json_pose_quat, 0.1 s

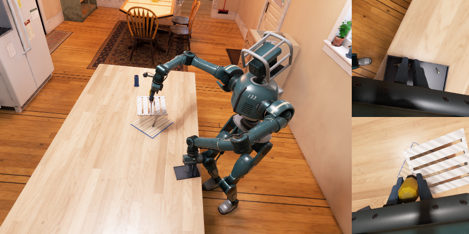R 554 -366 283, 26 -13 -96, -47 -88 0, 28. L 491 126 28, 13 42 -90, 96 -28 0, 12. Base. Camera 1070 781 1180, -41 -65 -64, -88 47 9
{"right": {"position": [0.554, -0.366, 0.283], "rotation": [0.034, 0.960, -0.239, 0.145], "gripper": 0.028}, "left": {"position": [0.491, 0.126, 0.028], "rotation": [0.133, -0.781, -0.584, -0.180], "gripper": 0.012}, "base": [0.000, 0.000, 0.000]}

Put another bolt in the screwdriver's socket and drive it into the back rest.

{"right": {"position": [0.554, -0.366, 0.279], "gripper": 0.015}, "left": {"position": [0.491, 0.126, 0.021], "rotation": [0.133, -0.781, -0.583, -0.180]}}
